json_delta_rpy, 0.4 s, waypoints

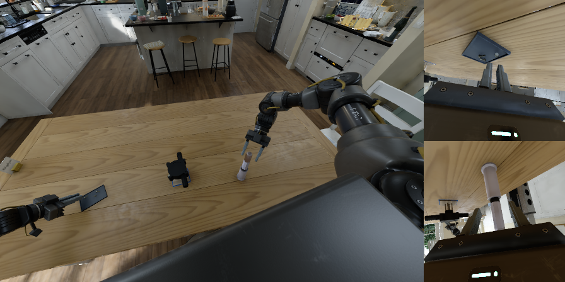R 412 -333 900, -49 59 -64, -77 -64 0, 60. L 538 497 807, 49 -50 -72, 71 71 0, 11. Base. Camera 121 -26 1493, 59 -22 -78, -35 -94 0

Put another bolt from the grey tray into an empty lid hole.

{"right": {"position": {"x": -0.2, "y": -0.1, "z": 0.2}}, "left": {"position": {"x": 3.7, "y": -2.2, "z": -29.7}, "rotation": {"roll": 0.2, "pitch": -0.1, "yaw": -0.1}, "grip": 0.19}}
